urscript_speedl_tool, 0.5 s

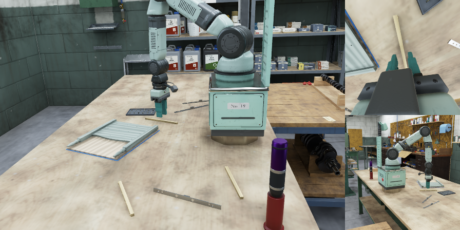R -74 481 1398, 0 100 1, 49 -1 87, 30. Camera 1284, -2 33 94, 100 5 0

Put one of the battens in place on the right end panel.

speedl(in_tool([-0.002, 0.007, 0.010, -0.32, -0.02, 0.00]), a=5)
rq_move(184)
